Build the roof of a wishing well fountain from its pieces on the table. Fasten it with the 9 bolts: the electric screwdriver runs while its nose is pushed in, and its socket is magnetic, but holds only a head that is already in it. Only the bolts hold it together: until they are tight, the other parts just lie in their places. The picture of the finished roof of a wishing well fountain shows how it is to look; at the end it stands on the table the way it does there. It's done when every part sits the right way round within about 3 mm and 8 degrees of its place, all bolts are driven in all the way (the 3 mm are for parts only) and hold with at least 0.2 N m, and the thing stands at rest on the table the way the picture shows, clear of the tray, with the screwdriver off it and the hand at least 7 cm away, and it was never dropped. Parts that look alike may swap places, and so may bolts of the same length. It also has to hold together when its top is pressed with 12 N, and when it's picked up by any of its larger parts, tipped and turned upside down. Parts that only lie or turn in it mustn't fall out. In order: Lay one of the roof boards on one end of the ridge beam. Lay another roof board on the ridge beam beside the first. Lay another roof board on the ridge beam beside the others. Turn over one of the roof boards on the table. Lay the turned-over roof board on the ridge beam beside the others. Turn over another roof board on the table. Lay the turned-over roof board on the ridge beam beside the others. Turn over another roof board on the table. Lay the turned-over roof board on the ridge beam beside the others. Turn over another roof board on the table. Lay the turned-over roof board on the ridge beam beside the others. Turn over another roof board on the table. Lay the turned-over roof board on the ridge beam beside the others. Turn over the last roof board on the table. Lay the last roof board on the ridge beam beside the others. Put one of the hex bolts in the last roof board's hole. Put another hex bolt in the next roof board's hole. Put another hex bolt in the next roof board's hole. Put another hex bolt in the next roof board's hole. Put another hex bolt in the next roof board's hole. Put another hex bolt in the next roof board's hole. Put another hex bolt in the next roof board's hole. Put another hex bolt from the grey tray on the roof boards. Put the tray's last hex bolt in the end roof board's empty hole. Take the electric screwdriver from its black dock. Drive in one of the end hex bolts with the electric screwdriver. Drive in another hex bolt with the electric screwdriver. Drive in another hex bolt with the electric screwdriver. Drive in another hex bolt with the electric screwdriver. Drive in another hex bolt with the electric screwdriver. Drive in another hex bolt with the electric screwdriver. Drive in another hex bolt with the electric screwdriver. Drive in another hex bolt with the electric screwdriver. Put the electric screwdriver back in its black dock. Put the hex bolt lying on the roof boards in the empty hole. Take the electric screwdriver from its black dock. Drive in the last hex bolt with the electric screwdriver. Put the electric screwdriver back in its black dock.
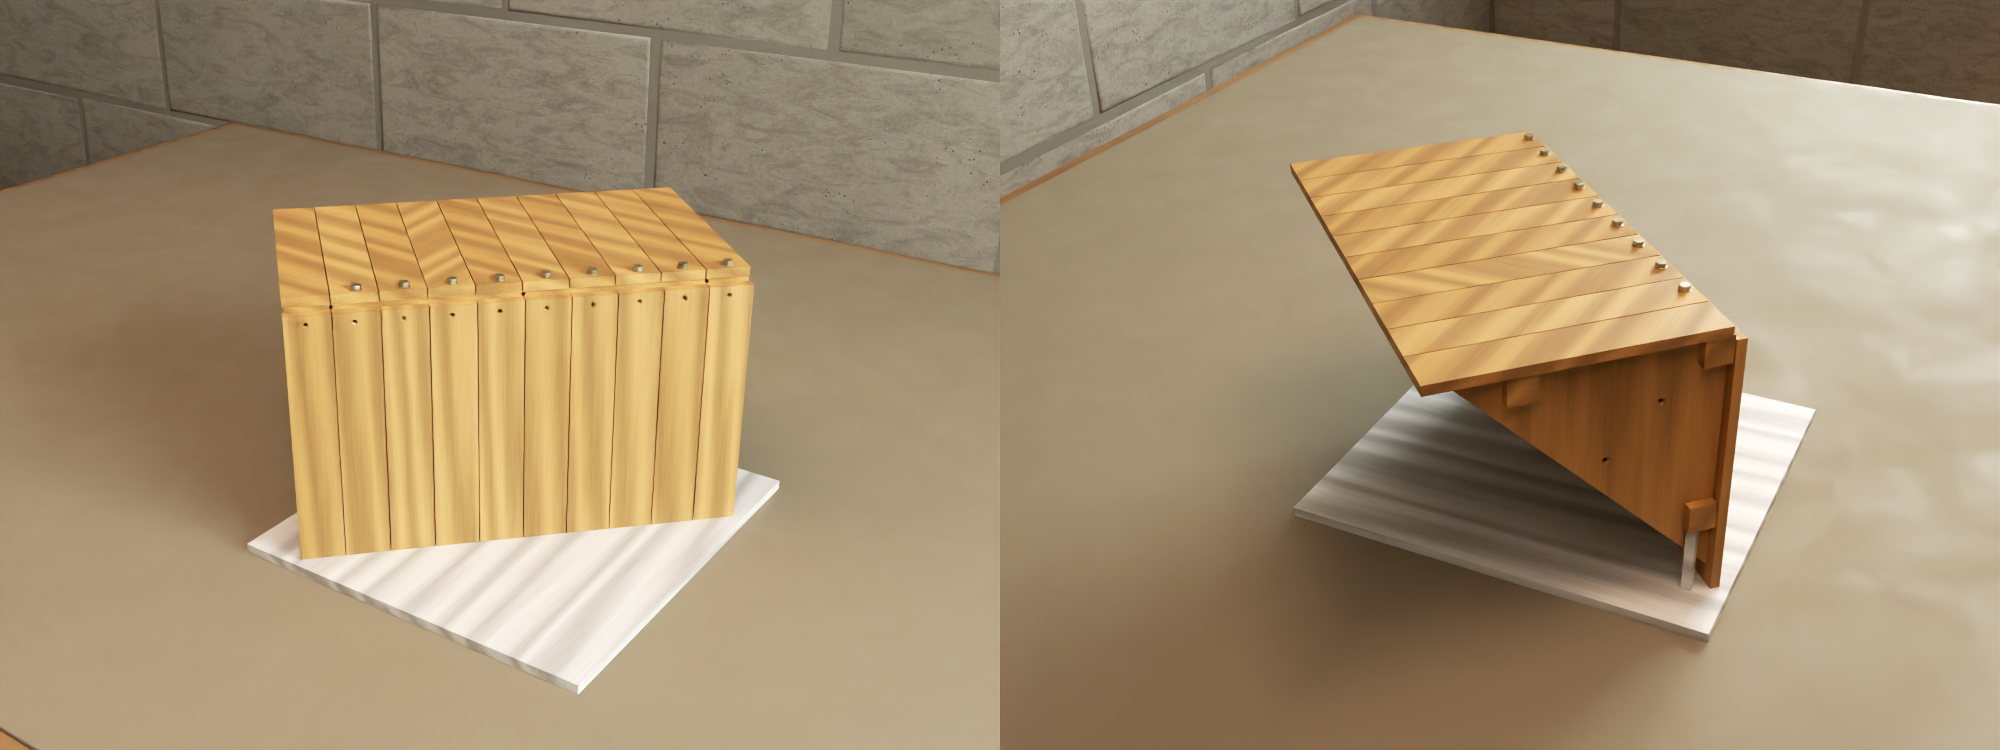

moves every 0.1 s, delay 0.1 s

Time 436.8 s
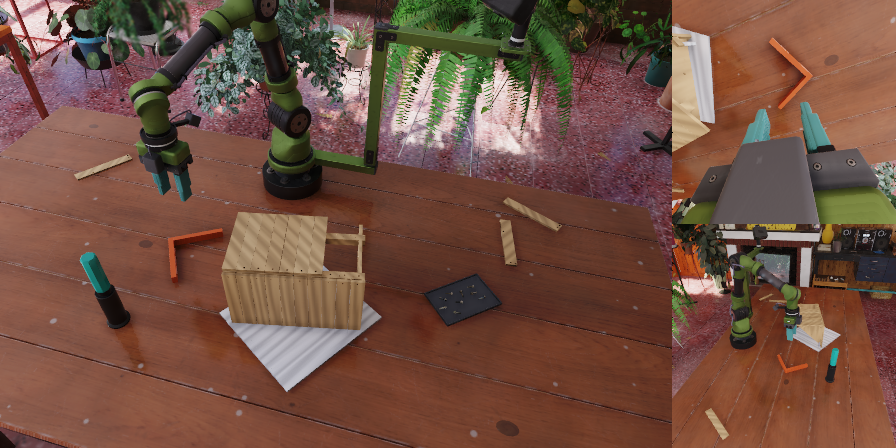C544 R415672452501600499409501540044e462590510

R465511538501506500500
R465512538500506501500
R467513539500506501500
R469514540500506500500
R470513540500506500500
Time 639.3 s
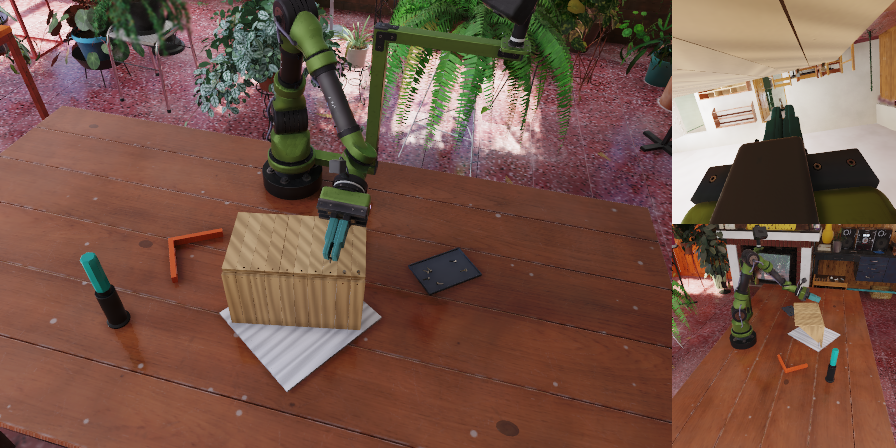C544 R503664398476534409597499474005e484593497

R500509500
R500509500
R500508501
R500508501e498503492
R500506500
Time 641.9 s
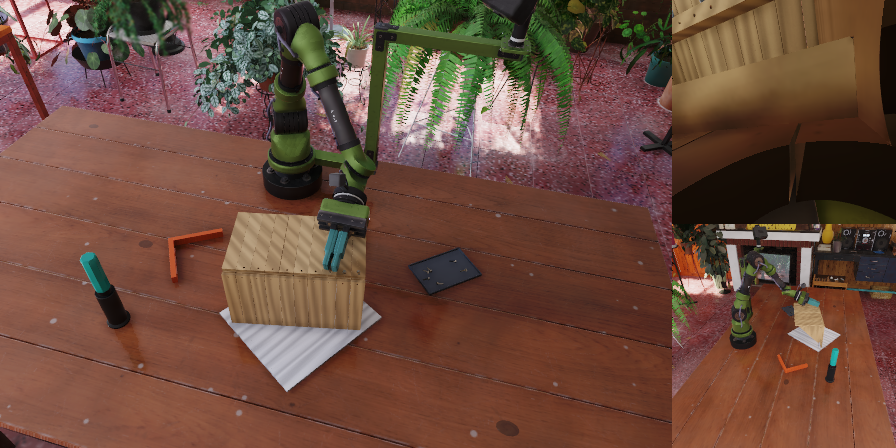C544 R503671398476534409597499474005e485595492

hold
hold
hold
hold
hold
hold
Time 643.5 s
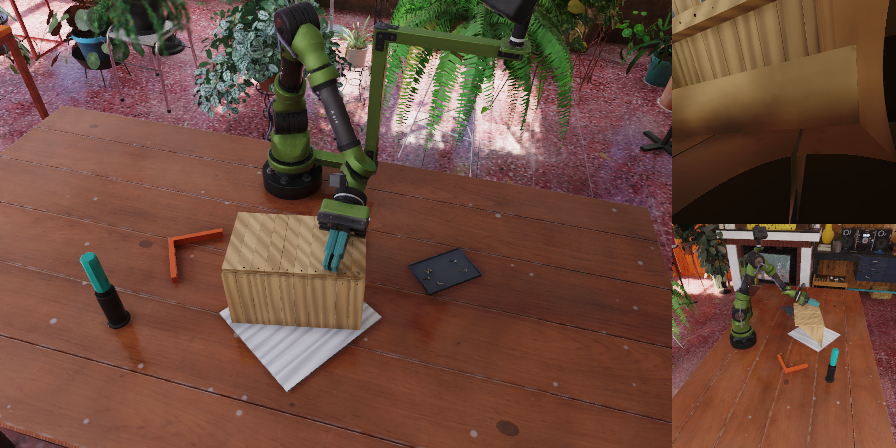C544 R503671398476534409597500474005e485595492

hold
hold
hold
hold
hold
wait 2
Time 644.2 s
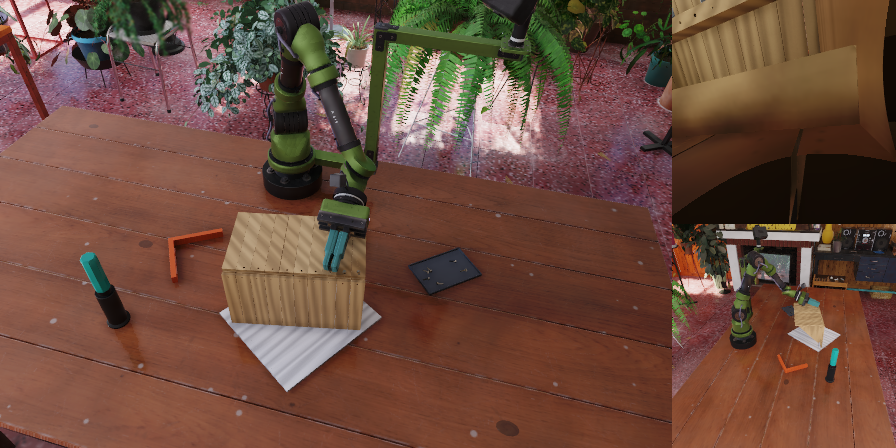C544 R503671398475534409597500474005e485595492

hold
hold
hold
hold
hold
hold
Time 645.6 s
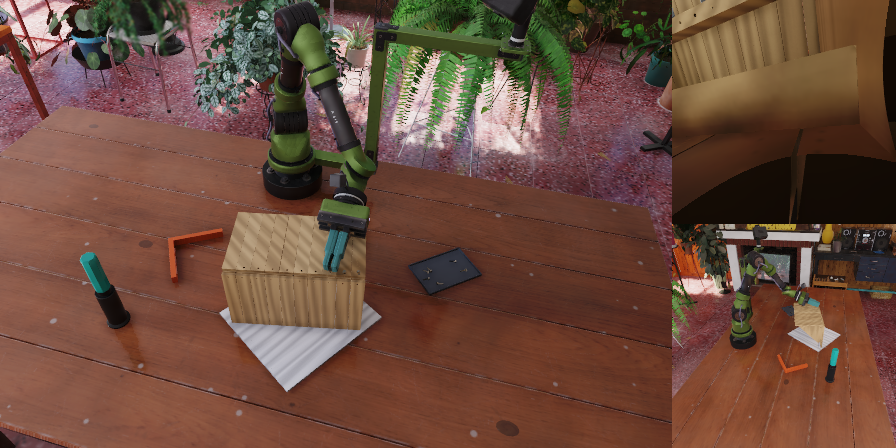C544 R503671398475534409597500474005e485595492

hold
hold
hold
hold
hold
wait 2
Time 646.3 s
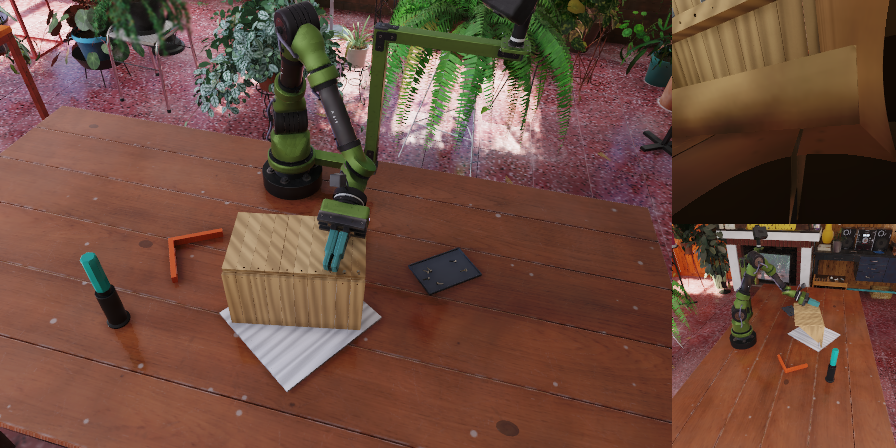C544 R503671398475534409597500474005e485595492

hold
hold
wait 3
R500501500
R500501500500500500515
R500501500500500500506
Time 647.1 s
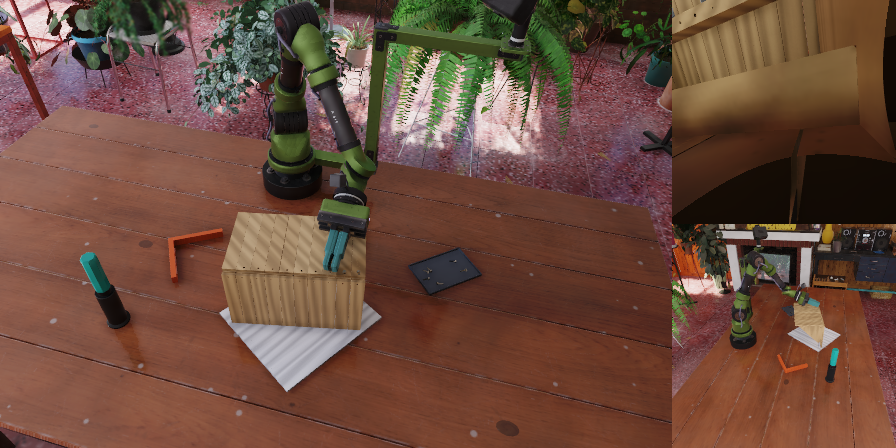C544 R503672398476534409597500474005e485595492

hold
hold
hold
hold
R502495501500501497500
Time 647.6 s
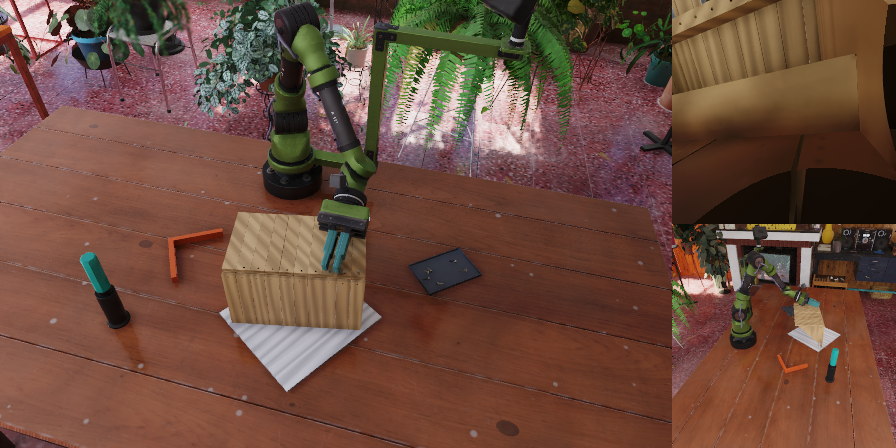C544 R503672398476534409597500474011e485595491

R506487503500503492500
R512483507499506484500
R519486511499511474500
R524491514499514468500
R526495515499516466500
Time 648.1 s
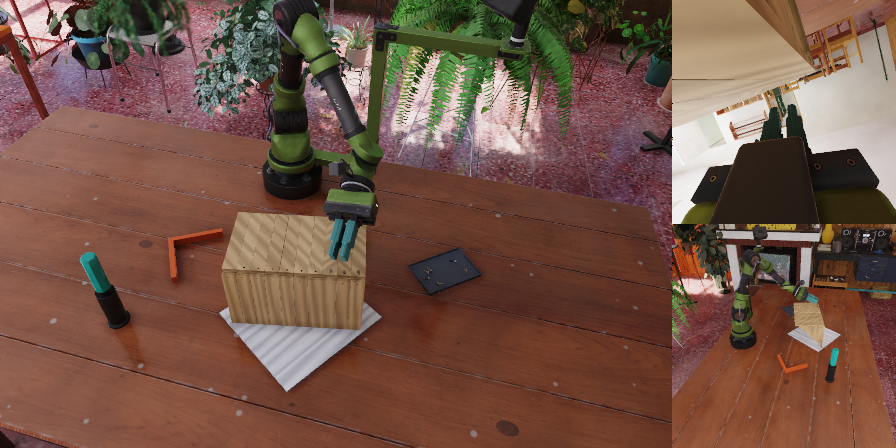C544 R509666402476542412588472462011e484592498

R527496515499518465500
R528496515500520466500
R527497515500520467500
R526499515500521467500
R525500515500523468500
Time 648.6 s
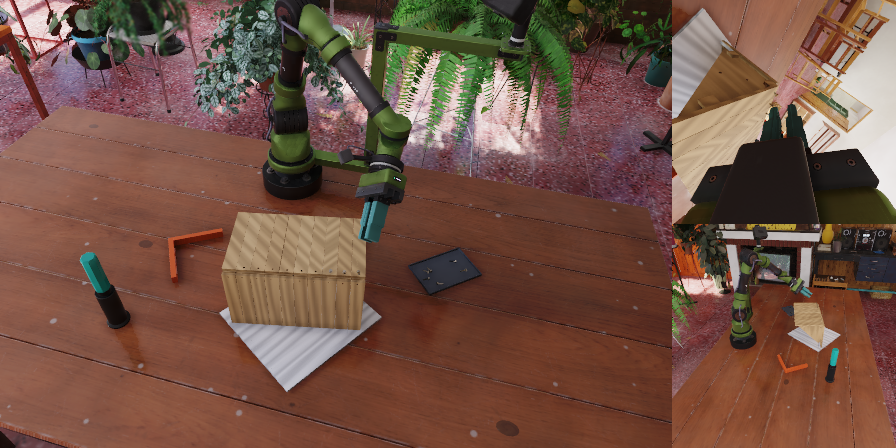C544 R525664412479560423530428437011e485592500

R524501514501524470500
R523502513501525471500
R523503513500526471500
R522504513500527472500
R520505512501528473500
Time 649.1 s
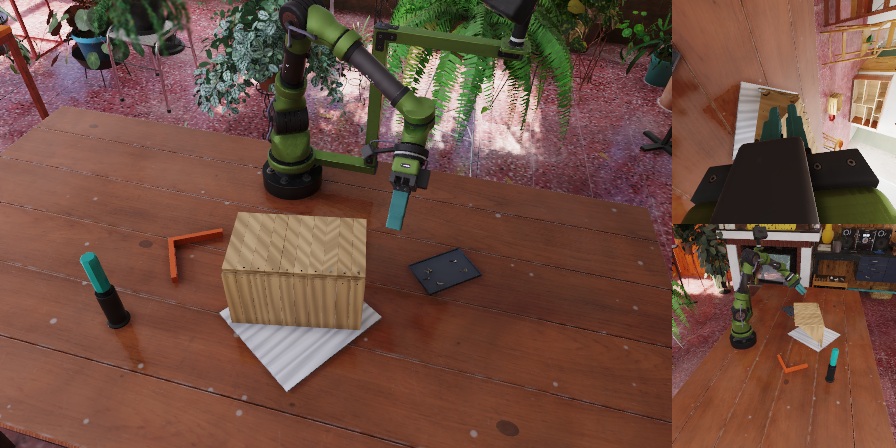C544 R536665420481572434465432436011e488593497

R519506512502529474500
R519506513502530475500
R519506513502531476500
R519507512502532477500
R520507511503533479500
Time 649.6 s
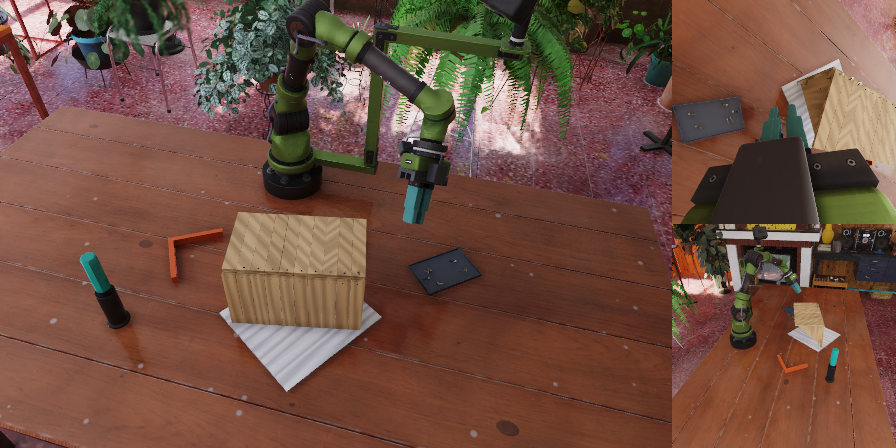C544 R547668427484584449411465471011e492596493

R519507511503533480500
R517508512503534481500
R516509511503535482500
R516510510504535484500e507508488
R517510511504535485500
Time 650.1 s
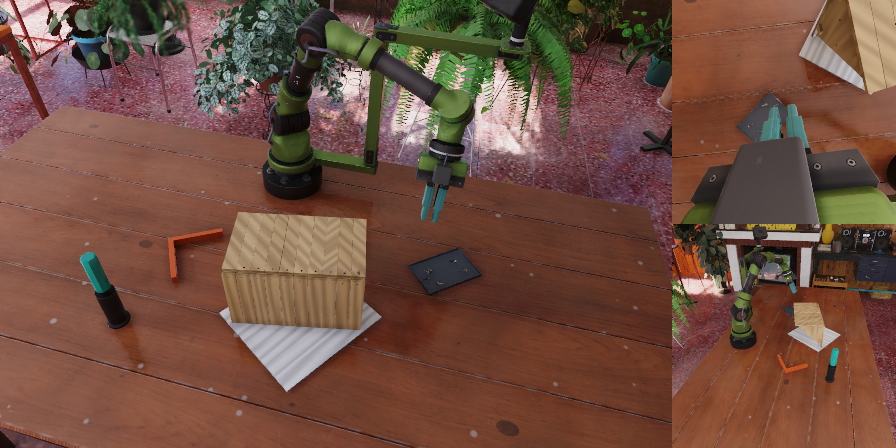C544 R556672434487593465405499532011e498600488

R517511511504536486500
R517512510505537487500
R516513510505538489500
R516515511506538490500
R516519512506537492500
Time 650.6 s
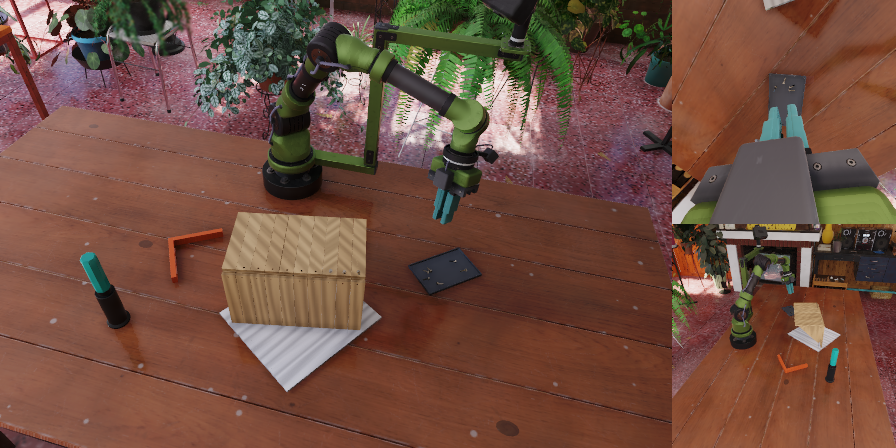C544 R565679440490598483449510586011e504604483

R516523511506537493500
R515527511506536495500e510514488
R513532509505531496500
R510535506504522497500
R507535504503513499500
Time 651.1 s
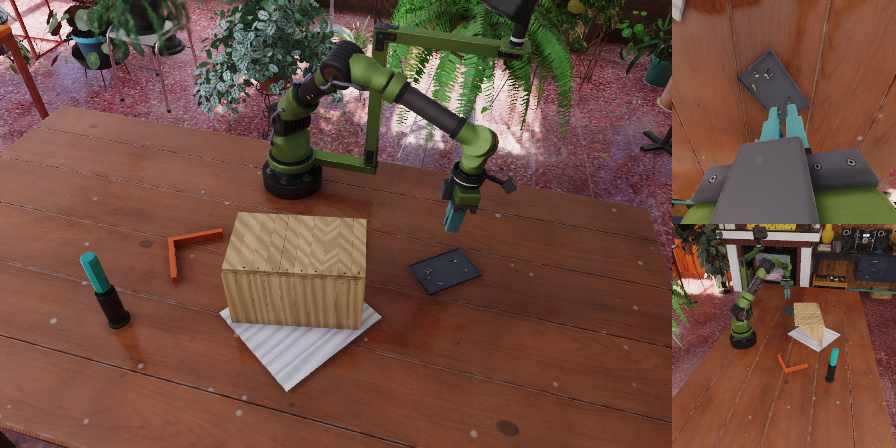C544 R573693446494600499511501599011e510612478

R504534502501506499500
R501534501
R499531500
R500525500500500500500
R500516500
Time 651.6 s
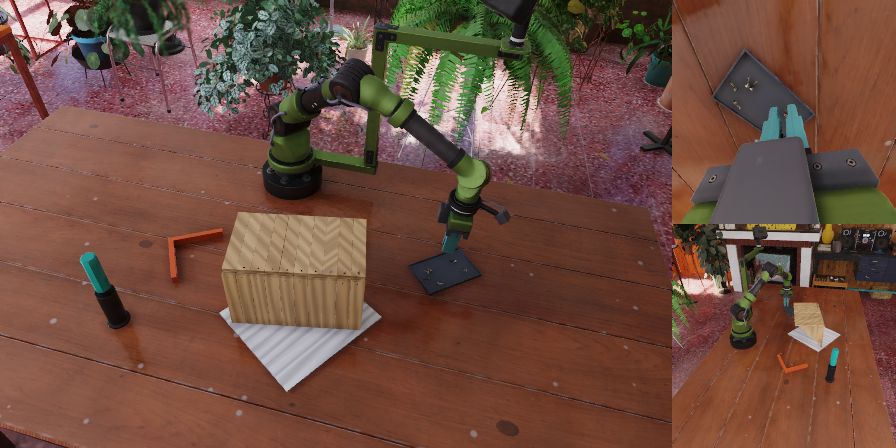C544 R574711447495600502519499598011e514618474

R500507500
hold
hold
hold
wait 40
R504502499
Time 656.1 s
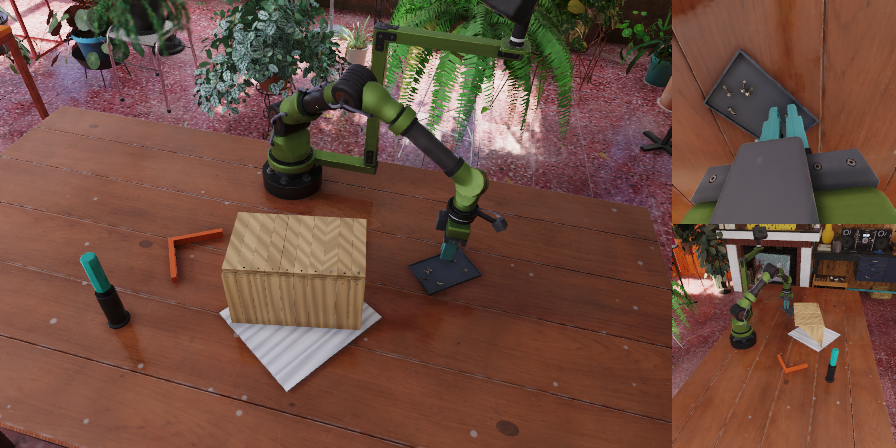C544 R574714447495600501519500598011e514619473

R512504497
R519506496
R520508495
R515510496
R508510498
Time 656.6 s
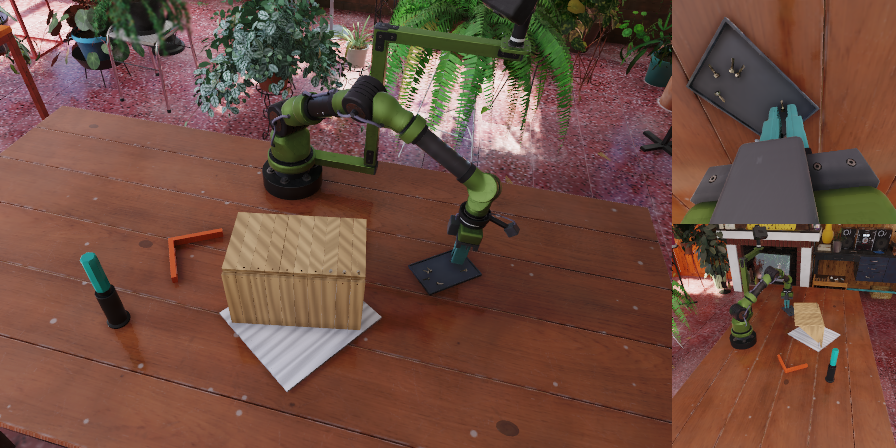C544 R582717446495600502519499598011e521626473

R503507499
hold
hold
R500502500500500500489
hold
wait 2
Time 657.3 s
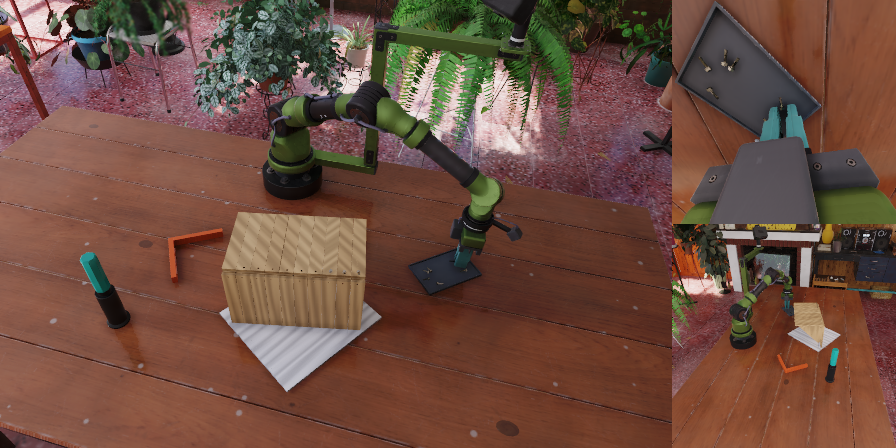C544 R583719445495600501519500598006e522628472

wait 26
R499501501500499500500
R496493499499494501500e494496498
R492482496498488501500
R486474491497479502500
R480473489495469504500
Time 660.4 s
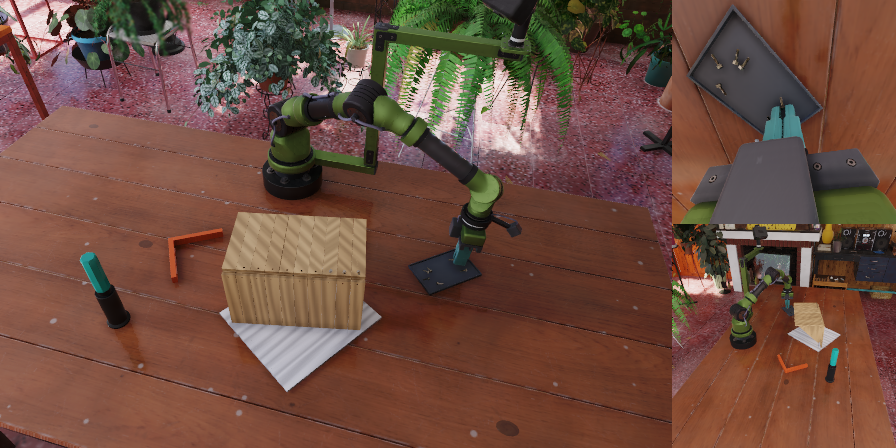C544 R580712443494600497501503600006e518623473

R476475489494464506500
R476476488493463507500
R476477488494462508500
R475477488495462510500
R475477488495463511500
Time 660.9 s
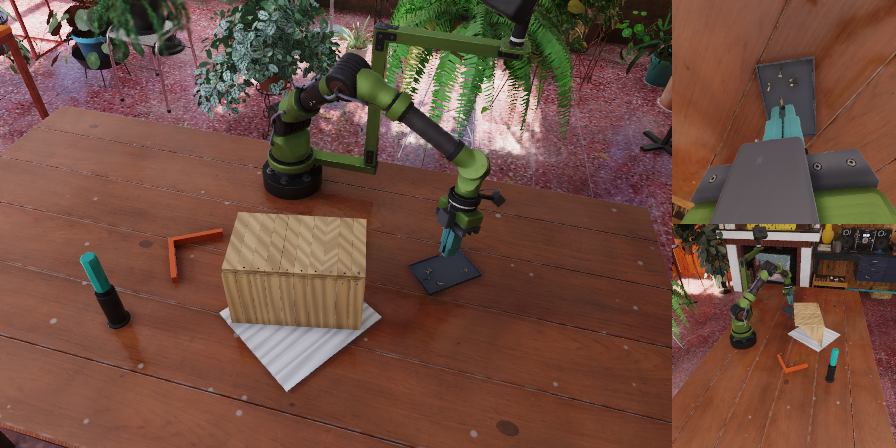C544 R567699436490597479435510576006e508611477

R476476488495464512500
R476476489495464514500
R475477489496464516500e483486511
R474478488496464517500
R475478488497465518500
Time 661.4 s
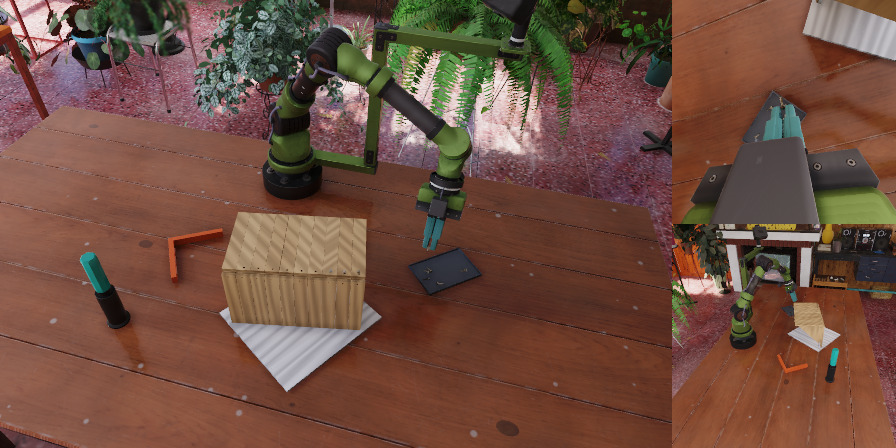C544 R555688430487592463403495523006e498602483

R475478488497466519500
R475479487497467520500
R475481487497467522500
R475482488498468523500
R475483488498469524500
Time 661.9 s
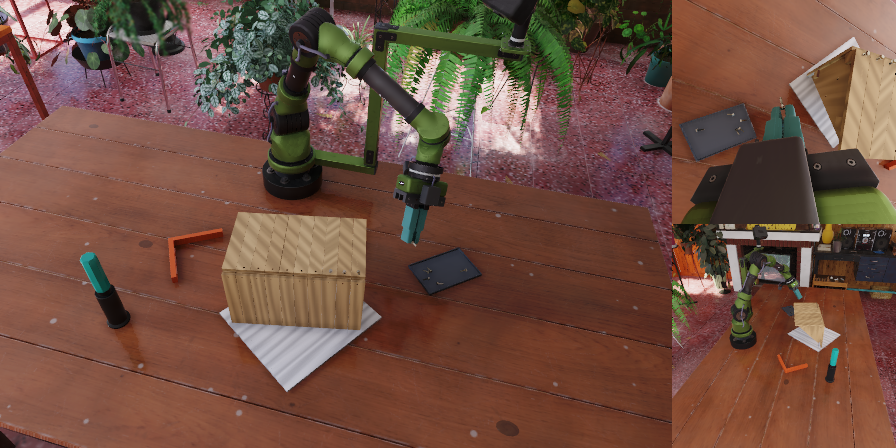C544 R542677422484583447416460464006e491596491

R475483488498470525500
R475484489499471526500
R474485488499472527500
R474486487499473528500
R474486487499474529500
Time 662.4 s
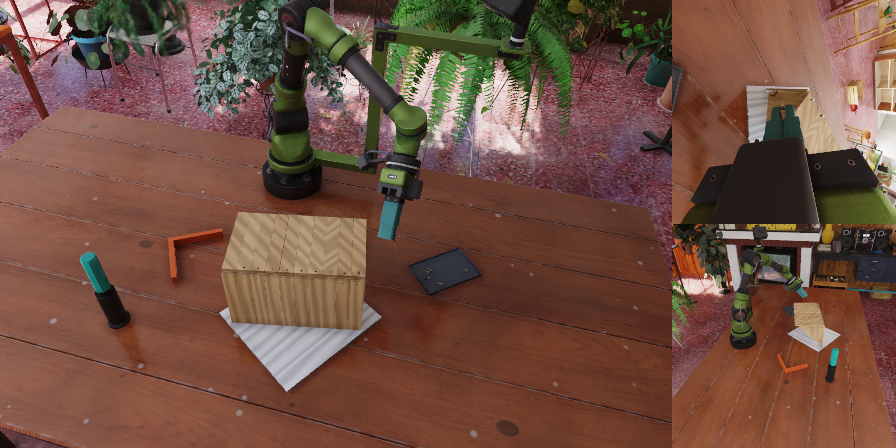C544 R528668415480571432473430434006e486592499

R474487488499475530500
R474488488500476531500
R474488488500477532500
R475489489500478533500
R475490489500480533500
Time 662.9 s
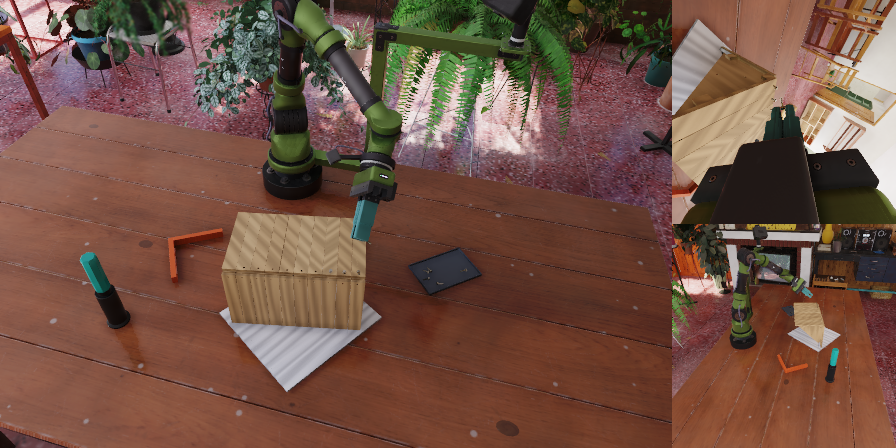C544 R513661407478555419552436443006e482590505

R474490488501481534500
R474492488501482534500
R475496490501484533500
R479500492500487530500
R483505493500490525500
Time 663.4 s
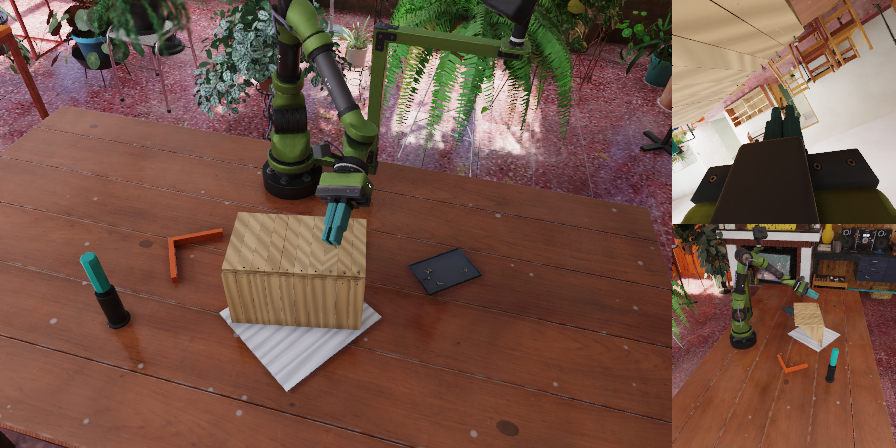C544 R501657401476540412591478465006e481590505

R488510495501493517500
R493511497500496510500
R496511498
R499510499500500501500
R500509500
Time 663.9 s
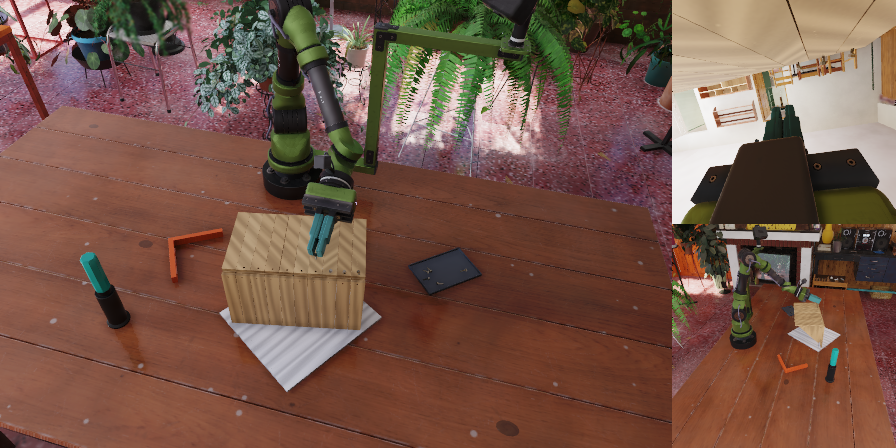C544 R496662398476533409597499474006e481591500

R500509500
R500510500
R501510500
R500509500
R500509500
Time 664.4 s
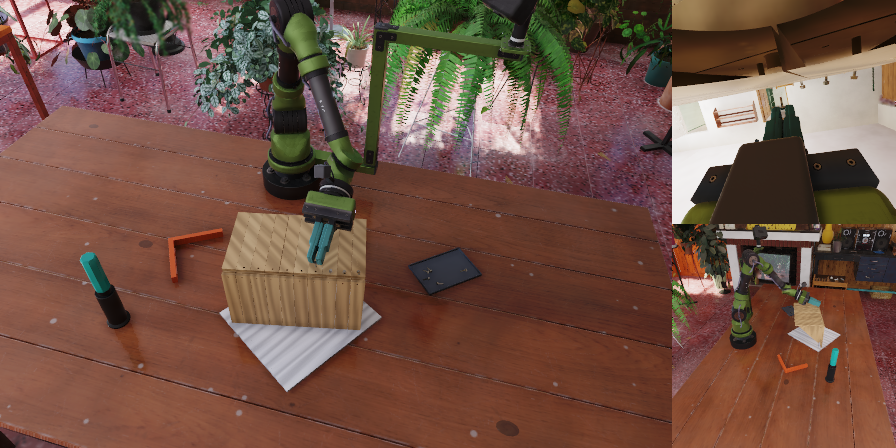C544 R496668398475534409596500474006e482593496

R500506501
hold
R500500500
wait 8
R499501500
hold
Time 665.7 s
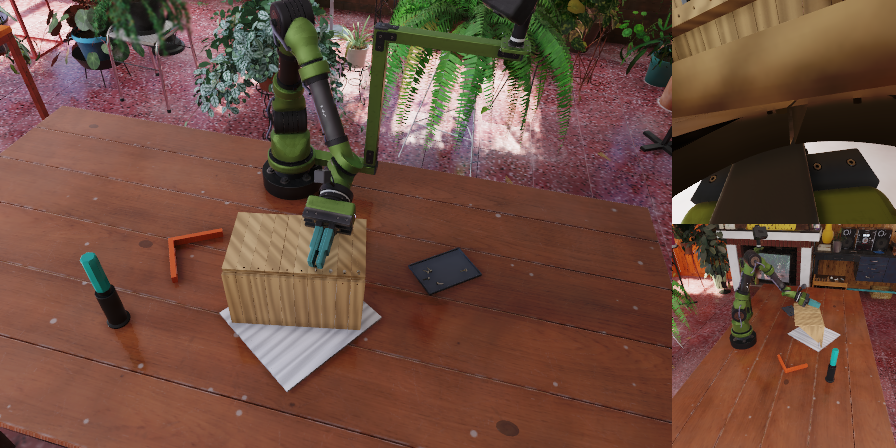C544 R496670398475534409596500474006e482593495

hold
hold
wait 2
R501502499
R501504499
R501503500
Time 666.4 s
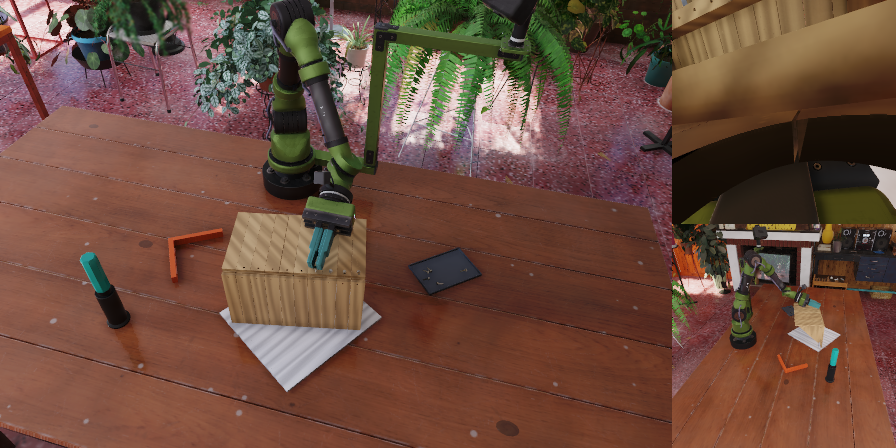C544 R496670398475533409596500473006e482593494

hold
hold
hold
hold
hold
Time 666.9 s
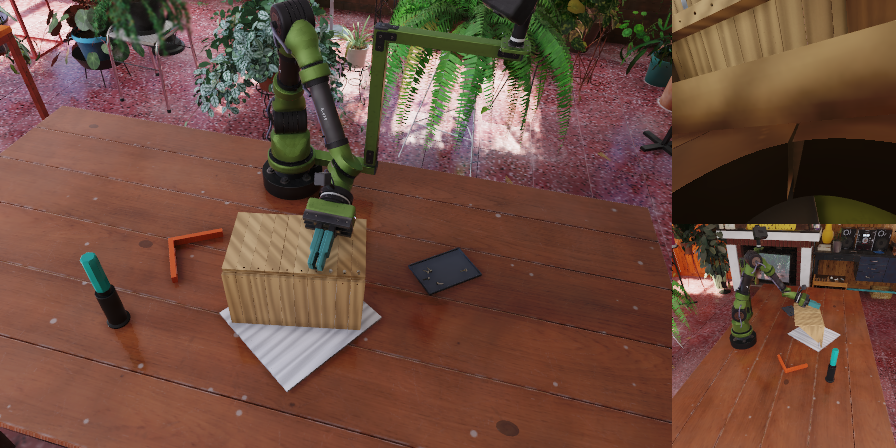C544 R496671398475534409596500474006e483594494

hold
hold
hold
hold
hold
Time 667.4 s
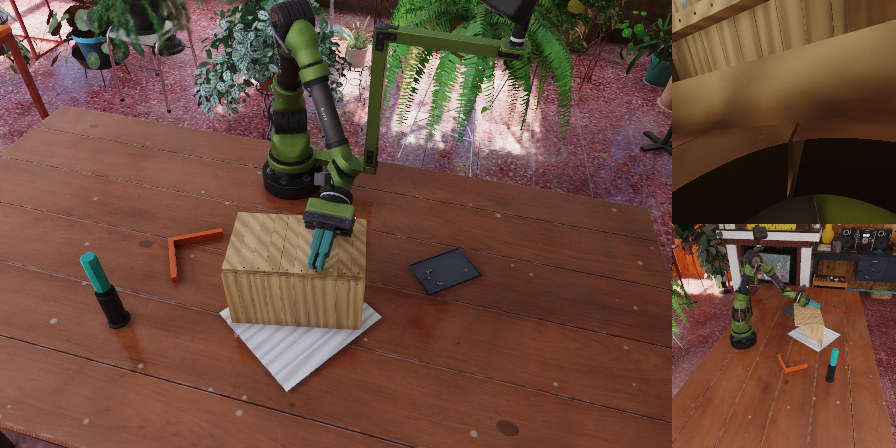C544 R496671398475534409596500474006e483594494

hold
hold
hold
hold
hold
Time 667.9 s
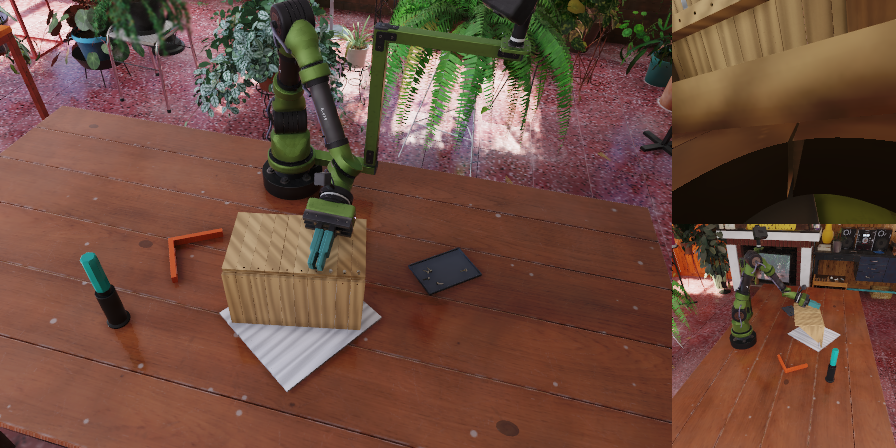C544 R496671398475534409596500474006e483594494

hold
hold
hold
hold
hold
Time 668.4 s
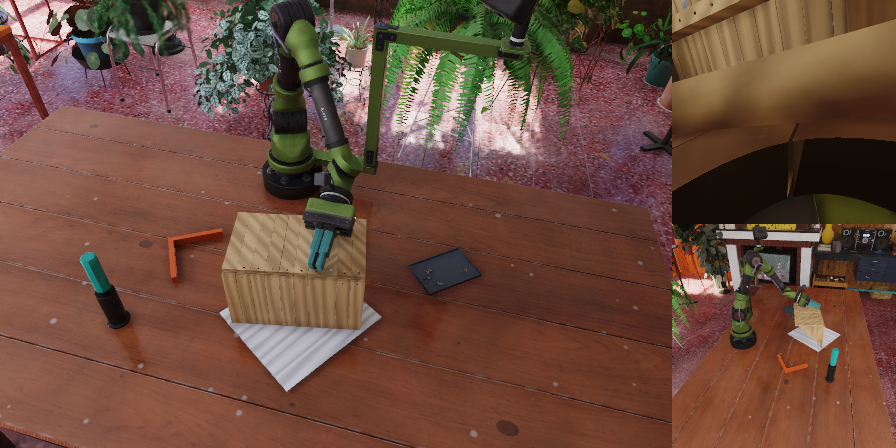C544 R496671398475534409596500474006e483594494

hold
hold
hold
hold
hold
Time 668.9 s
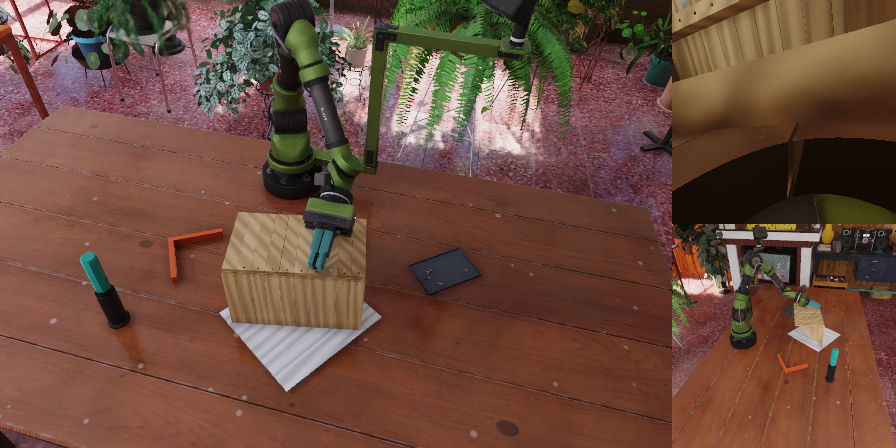C544 R496671398475534409596500474006e483594494

hold
R500501500
R500501501500500500514
R500501501500500500505
hold
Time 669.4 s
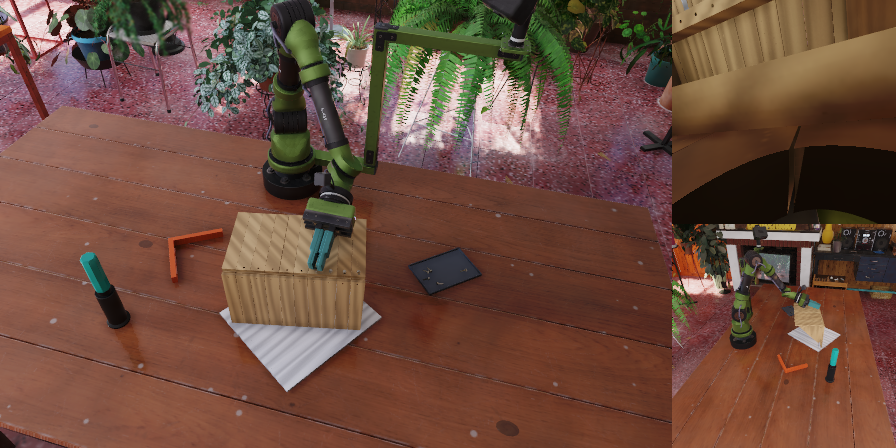C544 R496671398475534409596500474012e483594494

hold
hold
hold
hold
hold
R500493500500501497500
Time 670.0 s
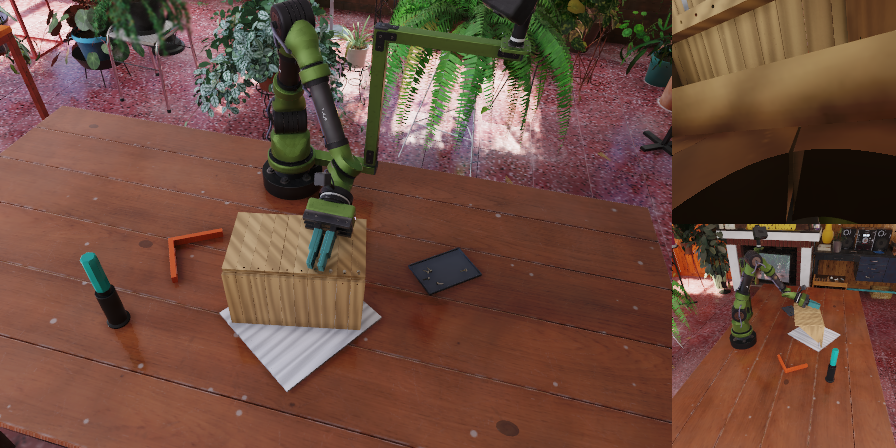C544 R496671399475534409596500474011e483594494

R501481500500503491500
R503472501500506483500
R507469502500510474500
R513473505500514469500
R520483507500516467500
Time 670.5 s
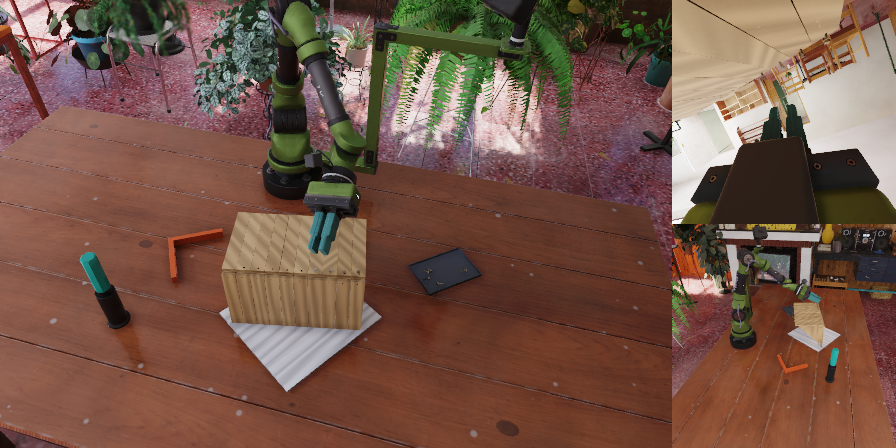C544 R500657400477546414581461457011e480590506

R524494509500517466500
R525502510501518467500
R526507510501520468500
R527511511501521468500
R528513512501522469500
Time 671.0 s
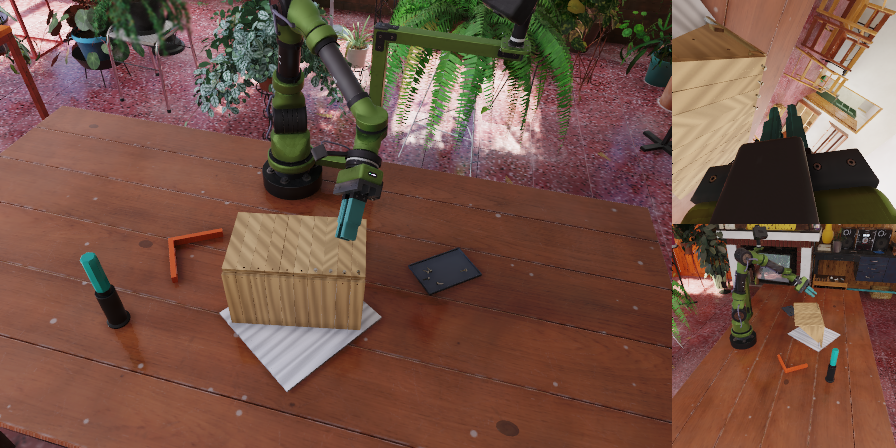C544 R514660407480563425525429434011e482590505

R528514512502524470500
R530514512502524471500
R530515512502525473500
R530517512503526473500
R529518512503527474500e506508480
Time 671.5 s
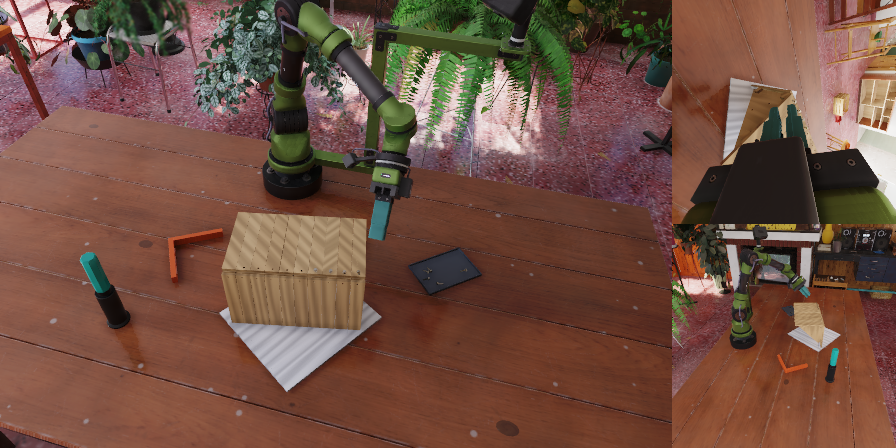C544 R530668414484577438455439435011e486593498

R528519512503529475500
R527518511504530476500
R527519511504530477500
R526521511504531479500
R525522511504532480500
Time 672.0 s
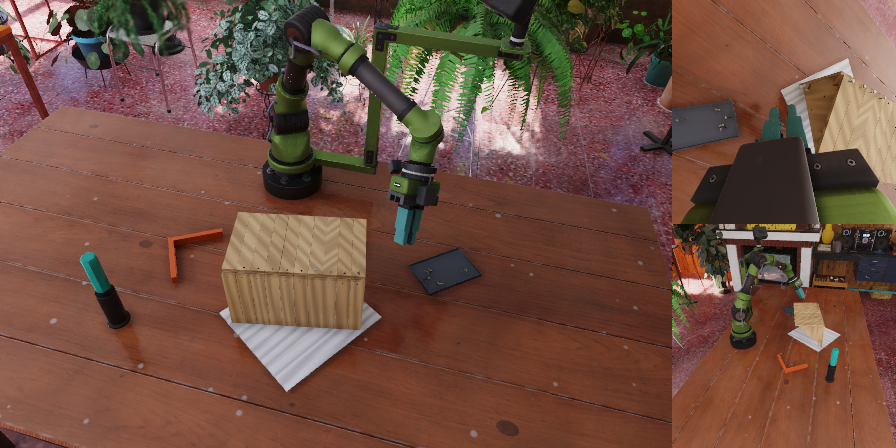C544 R545679421487588455408472472011e492598488

R524521510505532481500
R524522510505533482500
R525523510505533483500
R525524510506534484500
R525524510507535486500
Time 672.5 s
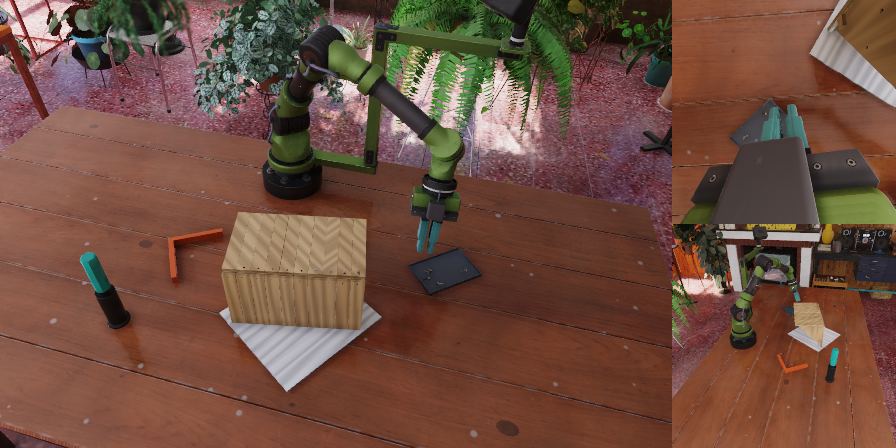C544 R556690427492595470404500527011e500605480

R525523511507535487500
R525523510507535488500
R524523510507536490500
R524524511508536492500
R523523510508534493500e514521487
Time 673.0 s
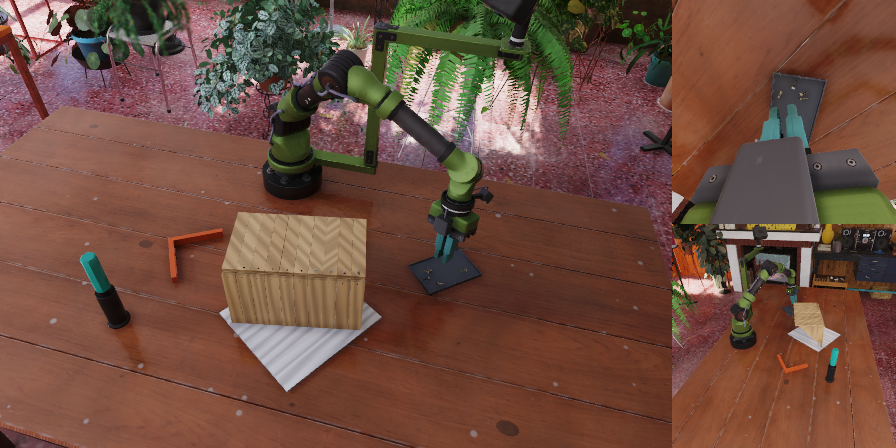C544 R570703434496599489443507582011e510615474

R522522510508531494500
R517521508506525496500
R511519505504517498500
R506514502502509499500
hold
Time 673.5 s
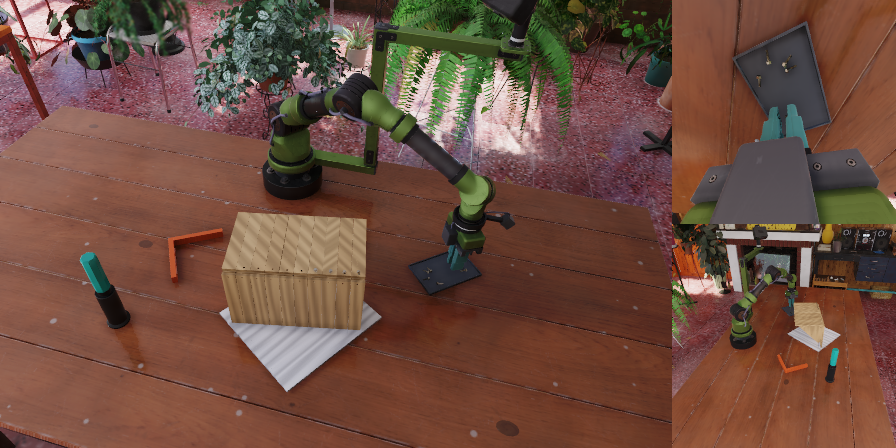C544 R577713437499600501480499598011e515623470

hold
hold
hold
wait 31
R502501501
R509503502
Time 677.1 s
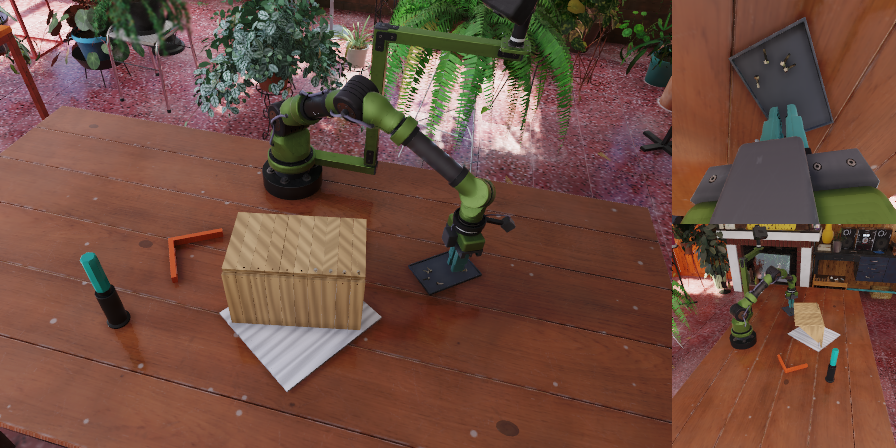C544 R578714438500600500480500598011e516624470

R516506503
R519508503
R518509502
R511509501
R503509501
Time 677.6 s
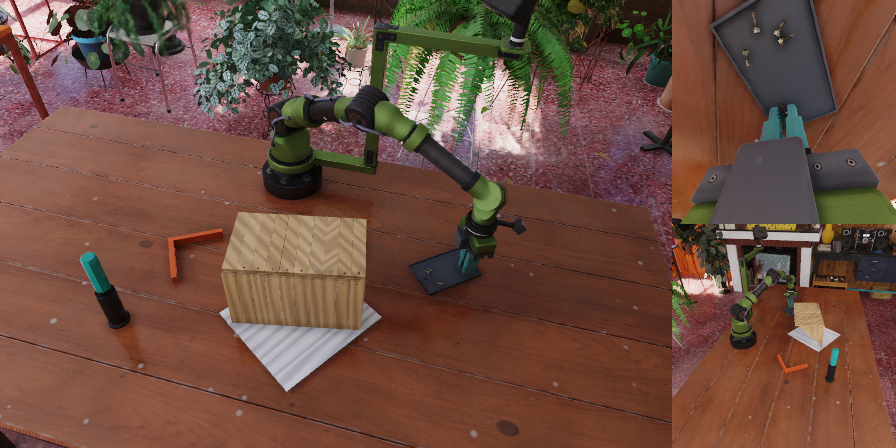C544 R586718439499600501480499598011e522630471

R500505500500500499500
R500502500
hold
R500500500500500500489
hold
hold
